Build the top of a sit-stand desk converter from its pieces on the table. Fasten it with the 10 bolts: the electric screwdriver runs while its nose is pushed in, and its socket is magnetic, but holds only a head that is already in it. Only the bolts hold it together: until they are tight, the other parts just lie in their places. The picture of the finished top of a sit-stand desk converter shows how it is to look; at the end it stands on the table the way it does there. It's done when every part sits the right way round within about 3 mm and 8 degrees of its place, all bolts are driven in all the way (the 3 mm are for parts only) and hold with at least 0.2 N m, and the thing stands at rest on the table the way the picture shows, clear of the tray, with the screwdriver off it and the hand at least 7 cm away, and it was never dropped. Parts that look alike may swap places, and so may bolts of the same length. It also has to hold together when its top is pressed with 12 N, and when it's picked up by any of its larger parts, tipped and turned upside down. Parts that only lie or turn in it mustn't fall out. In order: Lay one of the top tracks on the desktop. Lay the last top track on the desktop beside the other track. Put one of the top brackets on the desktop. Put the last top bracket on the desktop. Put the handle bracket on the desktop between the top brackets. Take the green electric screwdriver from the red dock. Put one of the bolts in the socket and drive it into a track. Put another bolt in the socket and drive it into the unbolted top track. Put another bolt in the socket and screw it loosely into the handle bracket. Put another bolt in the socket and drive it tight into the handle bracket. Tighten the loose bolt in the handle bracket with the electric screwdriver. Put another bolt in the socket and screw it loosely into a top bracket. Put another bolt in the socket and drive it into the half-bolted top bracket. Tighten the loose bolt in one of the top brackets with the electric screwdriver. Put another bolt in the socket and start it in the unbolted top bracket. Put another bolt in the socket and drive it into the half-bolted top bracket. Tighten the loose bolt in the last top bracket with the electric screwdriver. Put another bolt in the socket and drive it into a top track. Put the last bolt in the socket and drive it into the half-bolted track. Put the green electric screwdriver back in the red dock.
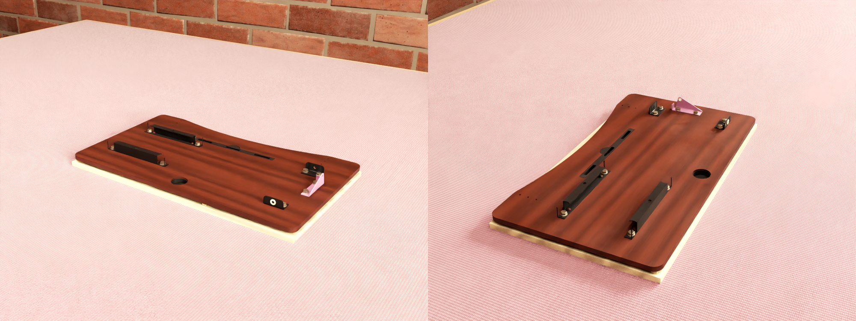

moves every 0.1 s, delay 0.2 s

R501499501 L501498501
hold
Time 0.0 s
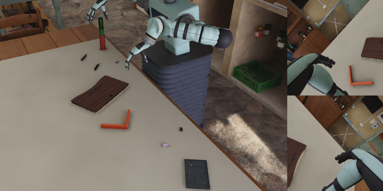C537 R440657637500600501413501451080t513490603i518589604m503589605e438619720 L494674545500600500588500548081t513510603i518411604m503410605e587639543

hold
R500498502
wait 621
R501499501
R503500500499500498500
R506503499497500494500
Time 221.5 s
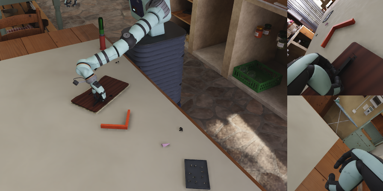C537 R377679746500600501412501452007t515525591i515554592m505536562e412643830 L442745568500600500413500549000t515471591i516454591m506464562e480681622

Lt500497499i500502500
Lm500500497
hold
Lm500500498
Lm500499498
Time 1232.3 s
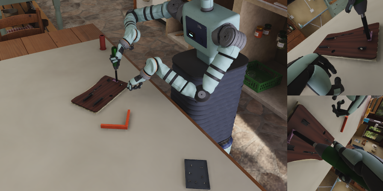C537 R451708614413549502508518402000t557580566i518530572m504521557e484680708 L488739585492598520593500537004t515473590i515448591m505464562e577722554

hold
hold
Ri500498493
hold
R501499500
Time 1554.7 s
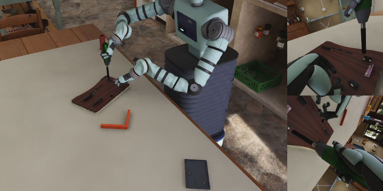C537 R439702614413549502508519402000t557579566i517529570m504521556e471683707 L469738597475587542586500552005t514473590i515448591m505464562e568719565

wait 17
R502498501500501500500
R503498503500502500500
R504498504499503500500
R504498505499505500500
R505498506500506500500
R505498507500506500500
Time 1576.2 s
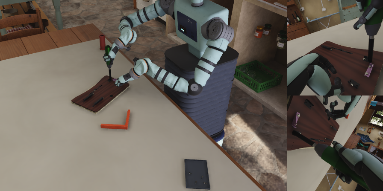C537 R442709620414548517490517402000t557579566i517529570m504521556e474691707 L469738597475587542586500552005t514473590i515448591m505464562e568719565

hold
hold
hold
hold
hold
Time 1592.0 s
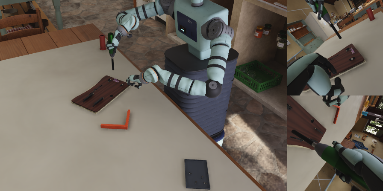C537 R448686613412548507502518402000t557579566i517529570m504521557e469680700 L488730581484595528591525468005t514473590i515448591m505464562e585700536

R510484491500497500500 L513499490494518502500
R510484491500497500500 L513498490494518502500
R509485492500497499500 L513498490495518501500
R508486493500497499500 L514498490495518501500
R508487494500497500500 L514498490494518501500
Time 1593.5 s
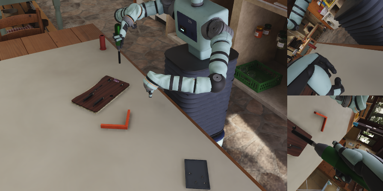C537 R458669601412548494516518403000t557579566i517529570m504521557e468670688 L510730562495599509514510401005t514473590i515448591m505464562e584687529

L513498491496517499500
L511497492496515498500
L509498494497512498500
L507498496498509499500
L504498498499505500500
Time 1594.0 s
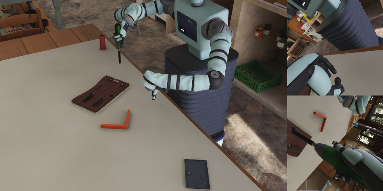C537 R459669600412547494516518403000t557579566i517529570m504521557e468670687 L517730556499600503481503402005t514473590i515448591m505464562e582683528

L502498500499502500500
hold
hold
hold
hold
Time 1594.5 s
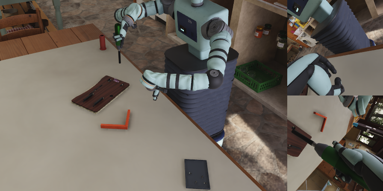C537 R458669600412547494516518403000t557579566i517529570m504521557e468670687 L519730554500600501472501404005t514473590i515448591m505464562e581682528

B501504500
B503512500
B505521500
R503498496 B506530500
B508537500
B510544500
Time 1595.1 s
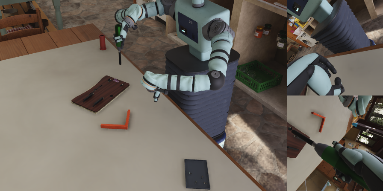C537 R460669595412548494516517403000t557579566i517529570m504521557e469670682 L520730549501600500472501404005t514473590i515448591m505464562e582682523

L501499500 B511551501
B513556501
B514560500
B514563500
B514565500
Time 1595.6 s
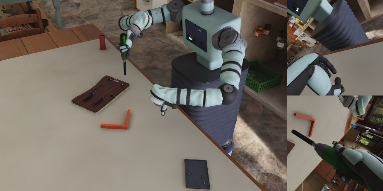C537 R468669567412547494516518403000t557579566i517529570m504521557e477670657 L528730521500600501472501404005t514473590i515448591m505464562e590682498

B515566500
B515567501
B515565501
B514562500
B513558500
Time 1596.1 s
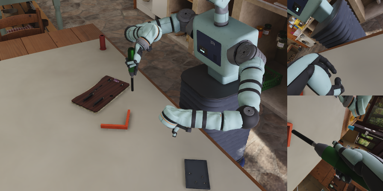C537 R479669531412547494516518403000t557579566i517529570m504521557e487670621 L539730485500600501473501404005t514473590i515448591m505464562e601682462

R501497504 B512554500
B511548500
B509541500
B507534501
B506526501
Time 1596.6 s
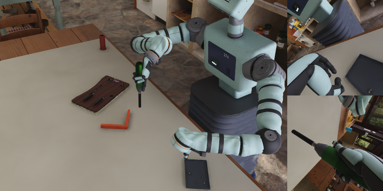C537 R488669501412547494516518403000t557579566i517529570m504521557e496670591 L548730455500600501472501404005t514473590i515448591m505464562e610682431

B504517500
B502509500
hold
hold
hold
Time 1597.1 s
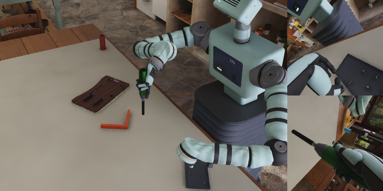C537 R491669491412547494516518403000t557579566i517529570m504521557e500670578 L551730445500600501473501404005t514473590i515448591m505464562e614682419

hold
hold
hold
hold
hold
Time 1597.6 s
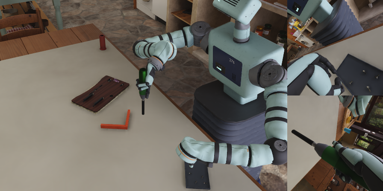C537 R491669491412547494517518403000t557579566i517529570m504521557e500670578 L551730445500600501473501404005t514473590i515448591m505464562e614682419

hold
hold
hold
L500500501
L499504503
L499509504
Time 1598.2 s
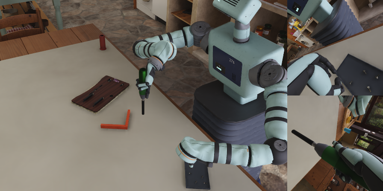C537 R491669491412547494517518403000t557579566i517529570m504521557e500670578 L551730445500600501473501404005t514473590i515448591m505464562e614682419

L498512505
L497513506
L497512505
L499508503
L500503502
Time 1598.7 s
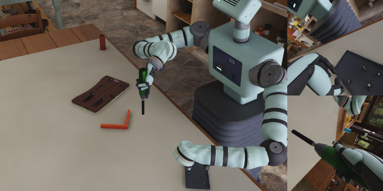C537 R491669491412547494517518403000t557579566i517529570m504521557e500670578 L550737447501600501473501404005t514473590i515448591m505464562e612685421

hold
hold
hold
L501498501
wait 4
L501500501
L502502500500498500500
L503506499500495500500
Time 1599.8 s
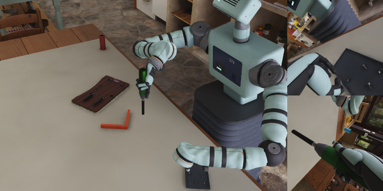C537 R491669491412547494517518403000t557579566i517529570m504521557e500670578 L549739448500600501473501404005t514473590i515448591m505464562e611687422

L504510499500494501500
L504511499500494501500
L504511499500494500500
L503509500500496500500
L502506500
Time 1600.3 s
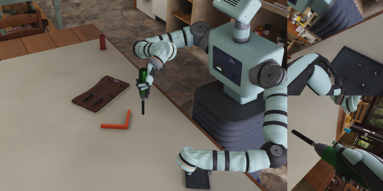C537 R491669491412547494517518403000t557579566i517529570m504521557e500670578 L550743447500600501481501402005t514473590i515448591m505464562e615690422

L501504501
L501502501
L501500501
hold
hold
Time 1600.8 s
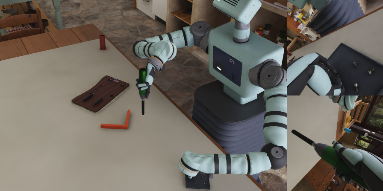C537 R491669491412547494517518403000t557579566i517529570m504521557e500670578 L551748446500600502484501401005t514473590i515448591m505464562e616692423

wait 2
L500499501500499500500
L500500502
hold
L501499501
hold
L500500501
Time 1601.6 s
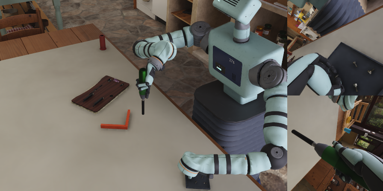C537 R491669491412547494517518403000t557579566i517529570m504521557e500670578 L551748447500600502485502401005t514473590i515448591m505464562e616693423

hold
Li500500501
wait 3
Li499499501
L502500500499500500500
hold
hold
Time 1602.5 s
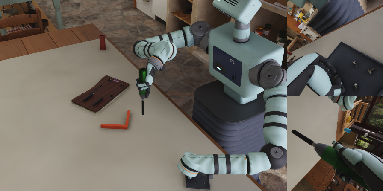C537 R491669491412547494517518403000t557579566i517529570m504521557e500670578 L551748447500600502485502401005t515473590i515449591m505464562e616693423

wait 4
Li499498501
Lt500499500i500500501
Lt500495500i500504501
hold
Li500504500
Lt500497500i500505500
hold
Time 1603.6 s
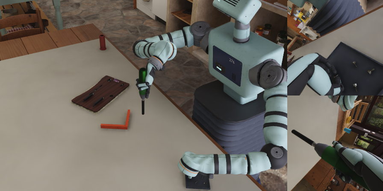C537 R491669491412547494517518403000t557579566i517529570m504521557e500670578 L551748447500600501485501401000t515470590i515451591m505464562e616693423

L501497500t500497500i500504500
Lt500497500
L501501501t500496500
L501501501t500499499
Lm500500498
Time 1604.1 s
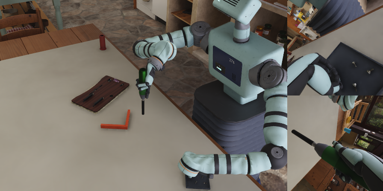C537 R491669491412547494517518403000t557579566i517529570m504521557e500670578 L551748446500600501485501401000t515467591i516456592m505464562e616692423

hold
L501499501t500500499m500500498
L501496501m500500498
L501495501
hold
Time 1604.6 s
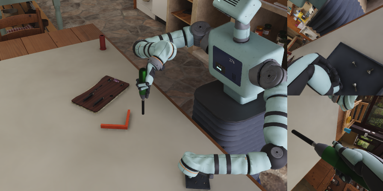C537 R491669491412547494517518403000t557579566i517529570m504521557e500670578 L551748446500600501485501401000t514467590i516456591m505464560e616693423

L500497501
Lt501499500
hold
hold
hold
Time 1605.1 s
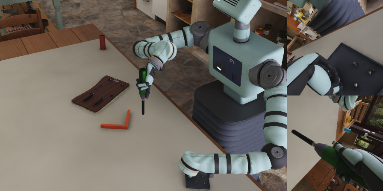C537 R491669491412547494517518403000t557579566i517529570m504521557e500670578 L551747446500600501485501401000t514468590i516456592m505464559e616692423

hold
hold
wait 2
Lt500499500
Lm500500501
hold
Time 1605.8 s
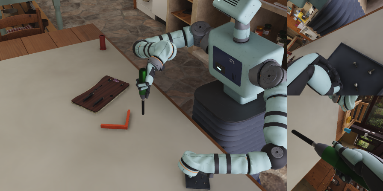C537 R491669491412547494517518403000t557579566i517529570m504521557e500670578 L551747446500600501485501401000t515468590i516456592m505464559e616692423

hold
Li500501499
hold
hold
hold
hold
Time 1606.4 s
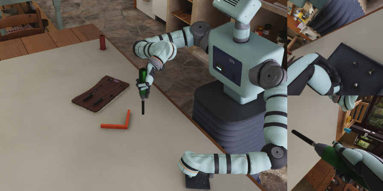C537 R491669491412547494517518403000t557579566i517529570m504521557e500670578 L551747446500600501485501401000t515467590i516456591m505464559e616692423

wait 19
Lt499499499
hold
hold
Lt500499500
L501498501
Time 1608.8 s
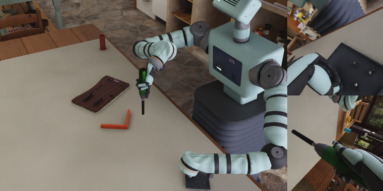C537 R491669491412547494517518403000t557579566i517529570m504521557e500670578 L551747446500600501485501401000t514467590i516456591m505464559e616692423

L501497501
L501495502
R502498501 L500492502499499502500
L499490503499499503500
L500488504499499503500
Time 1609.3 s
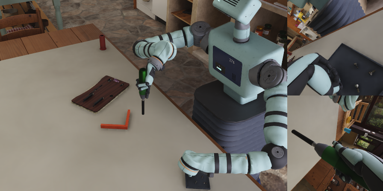C537 R491669491412547494517518403000t557579566i517529570m504521557e500670578 L551746447499600501485501401000t514467590i516456591m505464560e616692423

R503497502 L499487504499498504500
R503497502500499500500 L498487506498498505500
R503498501 L498487507498498506500
R503498501 L498488507498497506500
R503498502500499499500 L498489507498497506500
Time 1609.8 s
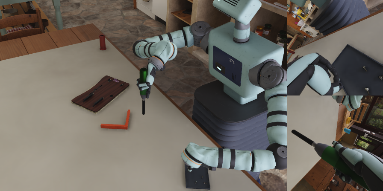C537 R492669491412547493517518403000t557579566i517529570m504521557e500670578 L550740448491600497489496401000t514467590i516456591m505464560e619690421

R503497502 L497490507498497507500
R504497501 L497491507498497507500
R504497501500499500500 L498491507498497507500
R504498501 L498492507498497507500
R505498501 L497492507498498506500
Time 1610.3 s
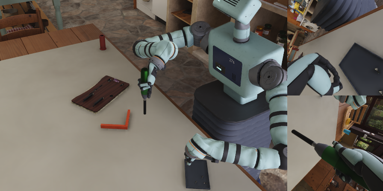C537 R493669491412547492519518403000t557579566i517529570m504521557e500670578 L548736452479598492495491400000t514467590i516456591m505464560e623690420

R505498501500499499500 L497493507498498506500
R504498501 L497493507498497507500
R504498501500499500500 L497494507498498507500
R505497500500499500500 L498495508498498506500
R506497500500499499500 L497495508499498506500
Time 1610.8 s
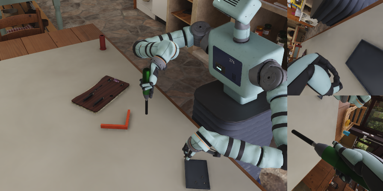C537 R495669491413548491520518404000t557579566i517529570m504521557e500670577 L545732455468594487502487401000t514467590i516456591m505464560e627691420

R506498500500498499500 L497495508499498506500
R505498500 L497496508499498506500
R505498501 L497496508499498506500
R506498500499499500500 L497496508498498506500
R506498500 L497496508498498506500
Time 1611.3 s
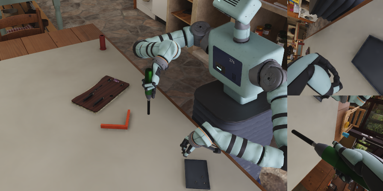C537 R497669490413548489522518404000t557579566i517529570m504521557e500670577 L543730459458589483507485401000t514467590i516456591m505464560e629694421

R506498500500499499500 L497497508499498506500
R505498499 L497497508499498506500
R505498499500499500500 L497497508499498506500
R505498499500499500500 L496497508499498506500
R505498499500499500500 L496497508499498506500
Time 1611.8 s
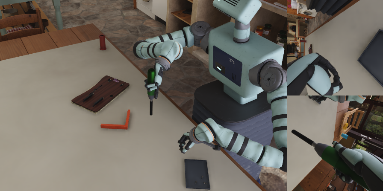C537 R500669489413548487524517405000t557579566i517529570m504521557e500670575 L541729462449584479513484402000t514467590i516456591m505464560e630697423

R505498499500499500500 L497497508499498506500
R506498499500499499500 L497497508499498506500
R506498499500499499500 L497497508499498506500
R505498499500499500500 L497498508499499506500i500501500
R505498498500499500500 L496497508499499507500
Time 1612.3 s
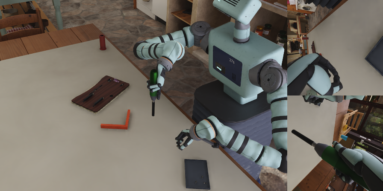C537 R502669488413548485526518405000t557579566i517529570m504521557e501670574 L538728466441577476519484403000t514467590i516456591m505464560e631702426

R504499498 L496497508499498507500
R504499499 L497498507499498506500
R504498499 L497497508499498506500
R504498498500499499500 L497497509499498506500
R504498498 L496497509499499506500
